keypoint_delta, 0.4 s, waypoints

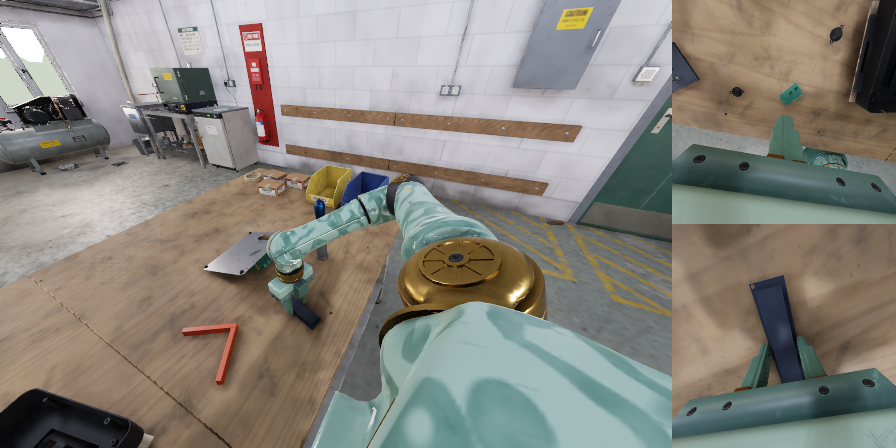R -113 545 392, 0 100 0, 64 0 77, 36. L -456 360 -262, 1 100 0, 45 0 89, 0. Base. Head -63 35. Camera 560, 0 57 82, 100 0 0

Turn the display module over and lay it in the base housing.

R499500500524500527478500472 L500500500 B500500500
